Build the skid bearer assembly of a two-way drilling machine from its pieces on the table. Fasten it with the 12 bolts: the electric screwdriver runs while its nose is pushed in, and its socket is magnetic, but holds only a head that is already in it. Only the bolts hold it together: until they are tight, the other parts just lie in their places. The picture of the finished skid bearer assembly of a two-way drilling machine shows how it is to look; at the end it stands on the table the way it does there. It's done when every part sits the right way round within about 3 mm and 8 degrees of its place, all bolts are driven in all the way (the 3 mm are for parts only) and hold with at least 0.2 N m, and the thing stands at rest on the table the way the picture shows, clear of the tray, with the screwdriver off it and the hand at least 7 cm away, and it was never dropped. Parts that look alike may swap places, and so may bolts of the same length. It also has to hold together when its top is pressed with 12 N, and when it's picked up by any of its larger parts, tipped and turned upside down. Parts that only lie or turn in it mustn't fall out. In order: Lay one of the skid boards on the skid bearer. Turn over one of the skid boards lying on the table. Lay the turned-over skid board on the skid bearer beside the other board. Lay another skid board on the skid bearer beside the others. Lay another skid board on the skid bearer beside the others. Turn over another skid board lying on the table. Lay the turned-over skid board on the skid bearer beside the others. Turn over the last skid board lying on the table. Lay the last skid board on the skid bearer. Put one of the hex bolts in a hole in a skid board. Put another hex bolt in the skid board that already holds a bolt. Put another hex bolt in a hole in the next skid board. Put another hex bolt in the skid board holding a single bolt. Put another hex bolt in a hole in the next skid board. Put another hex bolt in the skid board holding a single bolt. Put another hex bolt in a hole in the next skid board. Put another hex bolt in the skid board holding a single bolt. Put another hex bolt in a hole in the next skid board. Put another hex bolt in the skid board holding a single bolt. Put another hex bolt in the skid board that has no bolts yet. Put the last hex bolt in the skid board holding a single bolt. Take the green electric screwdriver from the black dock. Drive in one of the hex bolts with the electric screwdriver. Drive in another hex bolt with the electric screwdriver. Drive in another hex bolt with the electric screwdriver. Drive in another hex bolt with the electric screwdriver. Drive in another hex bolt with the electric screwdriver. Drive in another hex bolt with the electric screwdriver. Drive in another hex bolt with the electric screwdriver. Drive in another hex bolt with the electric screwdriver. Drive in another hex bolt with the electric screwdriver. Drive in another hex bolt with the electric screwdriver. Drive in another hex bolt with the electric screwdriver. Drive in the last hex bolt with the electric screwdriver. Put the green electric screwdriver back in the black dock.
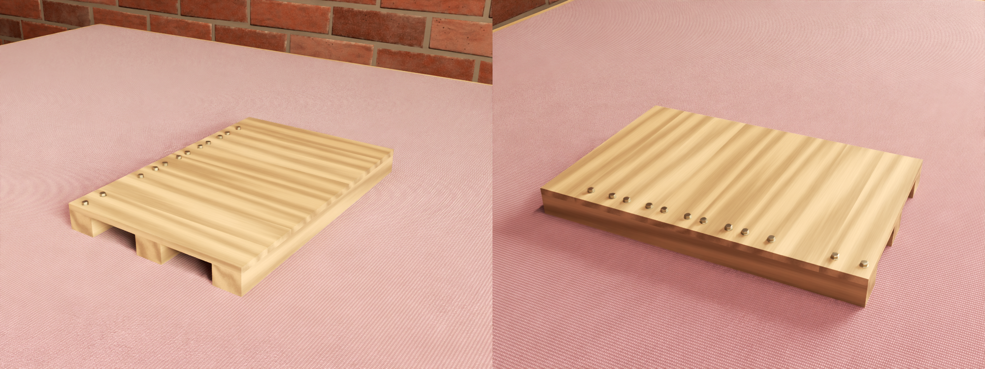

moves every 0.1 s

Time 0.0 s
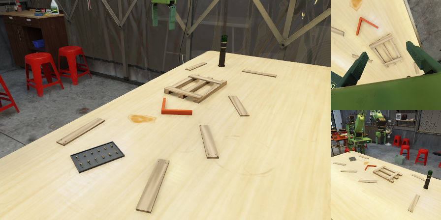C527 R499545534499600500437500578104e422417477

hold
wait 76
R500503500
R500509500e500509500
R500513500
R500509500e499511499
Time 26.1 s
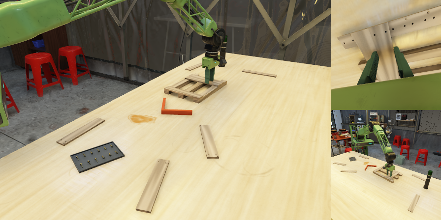C527 R561623566499600500440500420045e480496513

hold
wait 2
R500501500
R500500500
R500499500
R500497500
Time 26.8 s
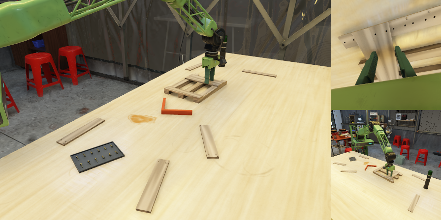C527 R561623567499600500440500420046e479496513

R500493500
R500489500
R500492500
R500497500
hold
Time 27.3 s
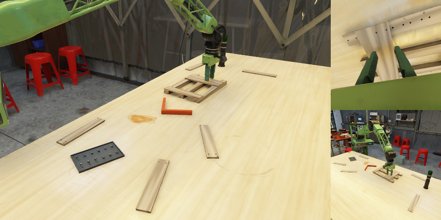C527 R561619567499600500440500420046e479494512

hold
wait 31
R500497500
R499487498500501500500
R497480496501506501500
R495484493503517504500
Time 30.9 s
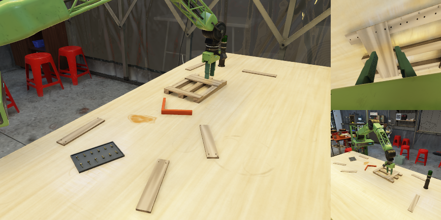C527 R561616566499600501439500421046e478490511

R494494490504526506500
R494499488504530507500
R493498488503530507500
R493499488503530508500
R492499488502530509500
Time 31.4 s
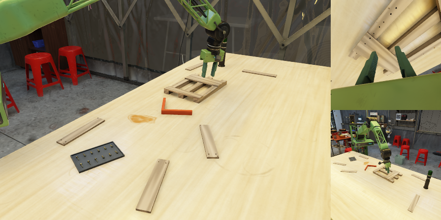C527 R557613560489599511407494465046e480485504

R492499488502530509500
R493499488502530509500
R493499487501530510500
R493498488501530510500
R493498489500529510500
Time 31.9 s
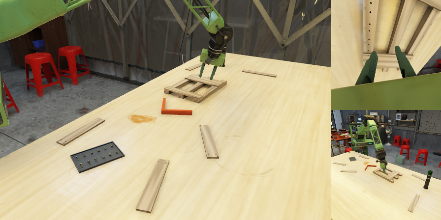C527 R553612553482596521405478520046e482481497

R494499488500529511500
R494500488500529512500
R493499488500529512500
R493498488499529512500
R494498488499528512500
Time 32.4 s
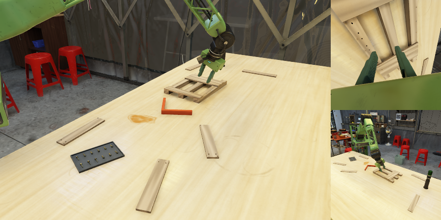C527 R549611547477592531431462562046e484477489

R494498488499528513500
R494498488499528514500
R495498488499528514500
R494499488498528514500
R494499488498528514500
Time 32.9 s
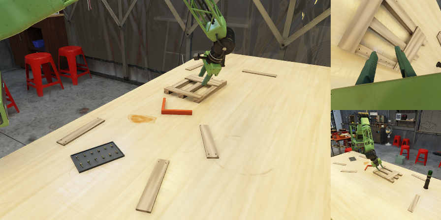C527 R545610540474587543488453588046e486474482

R494499488498527515500
R495499488498527515500
R495498489498527516500
R495498488498526516500
R495499488498526516500
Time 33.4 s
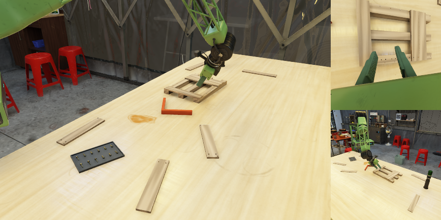C527 R542610534474581553545462581046e487471475

R494498489498526517500
R495498489498526517500
R496499488498526517500
R495499488498526518500
R496499488498525518500
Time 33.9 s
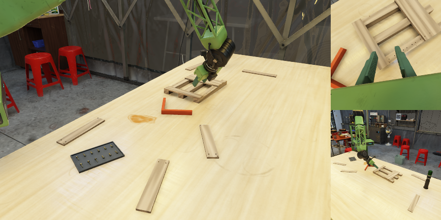C527 R539608528477575562587486548046e488468468

R496499489498522516500
R498499493499513509500
hold
hold
hold
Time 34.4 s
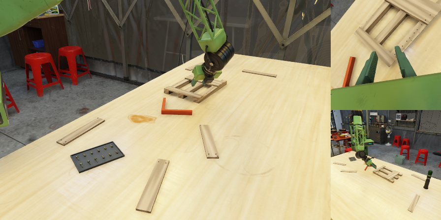C527 R538608525480573565596501529046e488467465

hold
B495498495
B485493483
B472485468
B460478455
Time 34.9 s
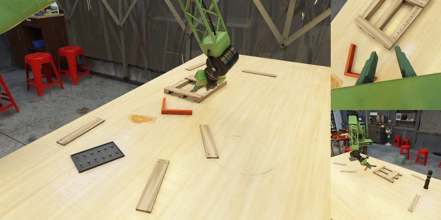C527 R540608504484573566597501523046e487467452

B452473446
B450470442
B452468442
R500500501 B458468447
B467472456
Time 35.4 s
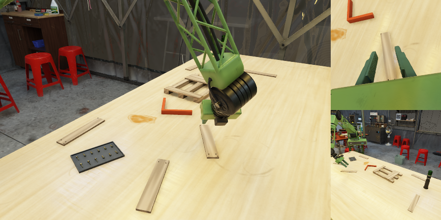C527 R539608432498573568600500503046e476467393

B477480468
B488489483
hold
hold
hold
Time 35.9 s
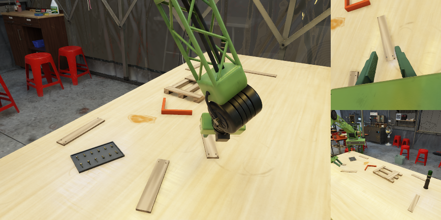C527 R538608418501573568600501498046e472467375

hold
hold
hold
hold
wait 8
R500505500
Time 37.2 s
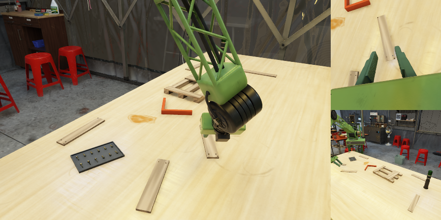C527 R538608417501573568600500498046e472467375

R501516500
R501525500500499500500
R501529500
R501526500
R500522499
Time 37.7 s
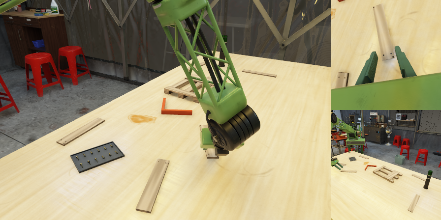C527 R539621417500573568600501499046e476476375

R500515499
hold
hold
hold
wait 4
R500501500
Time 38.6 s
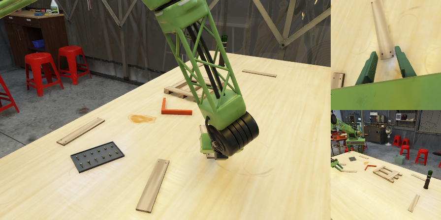C527 R539623417500573568600500499046e478479375

R499504501
R499506501
R500505500
R501504500
R500503500
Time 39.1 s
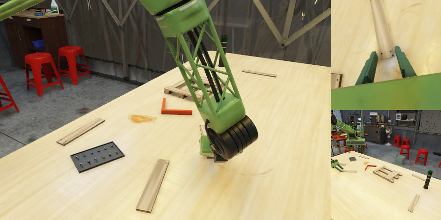C527 R539626417500573568600501499046e479481375

R500503500
R500503499
R500504499
R500504500
R500500500
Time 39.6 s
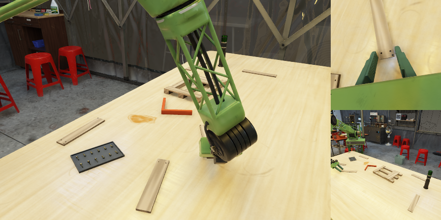C527 R539627417500573568600500499046e479482375

hold
hold
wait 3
R500500500500500500489
hold
hold
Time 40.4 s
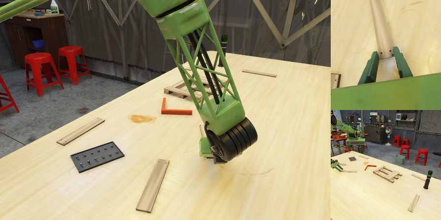C527 R539627417500573568600500499038e479482375

hold
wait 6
R500492501
R500480501499500500500
R500470501493500500500
R500468500486500500500
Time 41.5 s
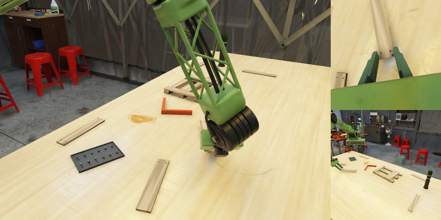C527 R539621417500574567600500499038e476475376

R499467501482500500500
R500466500481500500500
R500467500480500501500
R499468499480499502500
R499471499480499502500
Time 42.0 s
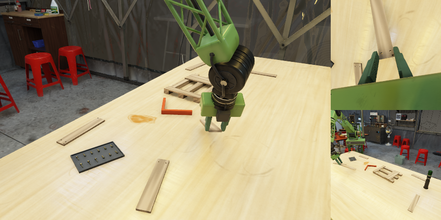C527 R538604417499592539600501499038e464455389

R499475499480499502500
R500478499480499501500
R501478499480500500500
R502479498480500499500
R502481499480500499500
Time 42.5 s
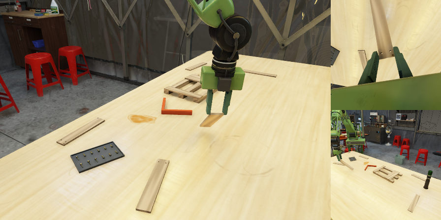C527 R538590416497600501600503500038e457447402

R501484499480500499500
R500487498480500501500
R499489497480500502500
R500490497480500502500
R500490498480500500500
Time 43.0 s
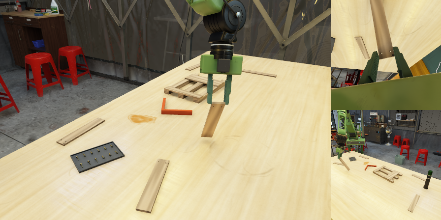C527 R538582415496594466600504499038e455448414

R500490498480500499500
R500492499480500498500
R500494499480499498500
R500496499480499498500
R500498498479500499500
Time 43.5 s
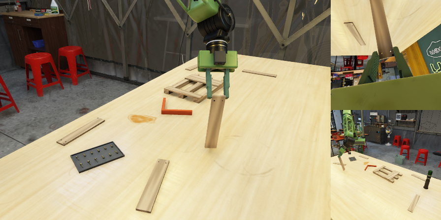C527 R538578414499577436600501499038e456454426

R500499499479500500500
R500501500480500500500
R500502501481500500500
R500504503482500500500
R500511513486500500500
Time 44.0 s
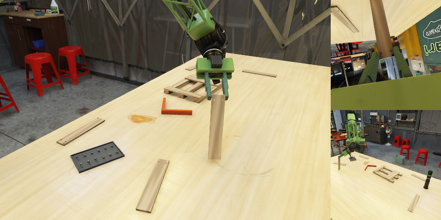C527 R539578414499550413600500499038e461468437

R500518526
R500522535
R500521539
R500523539502500501500
R500525537505500501500
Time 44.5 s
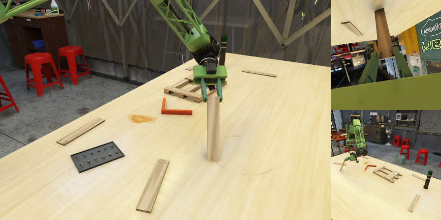C527 R539588432499545411600501499038e463482451

R500525533511500500500
R499525531516500500500
R499523527519500500500
R500520523520500500500
R500519518521500500500
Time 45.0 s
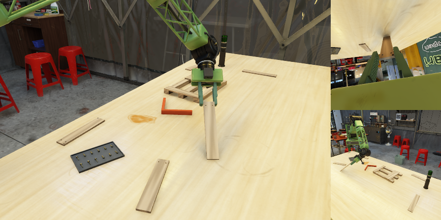C527 R539601448499567425600501499038e461484454

R500519516521500500500
R500518515521500500500
R500518515521500500500
R500519513521500500500
R501519512520501500500
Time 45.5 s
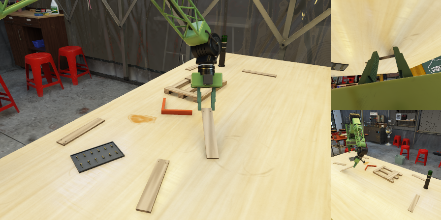C527 R539611457499589454600501499038e461477448

R501519511520501500500
R500519511521500500500
R500521509521500500500
R500522508521500500500
R500521507517500500500
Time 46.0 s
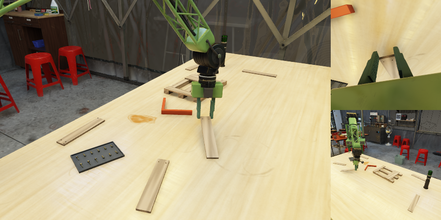C527 R539622462499599489600501499038e465476439

R501518504511500500500
R500513502506500500500
hold
hold
hold
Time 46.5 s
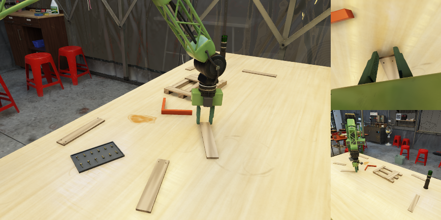C527 R539627464499600500600501499038e467478436

hold
R500501500
R500503500
R500504500
R500504500
R500504500
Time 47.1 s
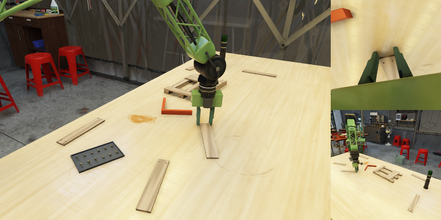C527 R539629464499600499600501499038e467479436

R500504500
R500504500
R500503500
R500500500
hold
hold
